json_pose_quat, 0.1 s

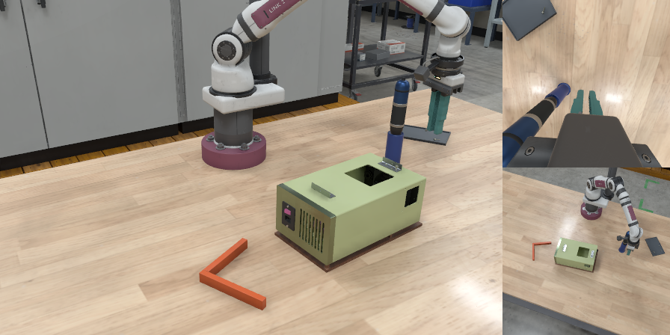R 339 355 129, -7 6 -100, 100 0 -7, 10. Camera 1120 -579 583, -78 44 -44, 49 87 0
{"arm": {"position": [0.339, 0.355, 0.129], "rotation": [0.045, -0.706, -0.707, 0.002], "gripper": 0.010}}

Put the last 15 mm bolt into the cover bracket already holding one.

{"arm": {"position": [0.312, 0.401, 0.116], "rotation": [0.038, -0.727, -0.685, 0.010]}}
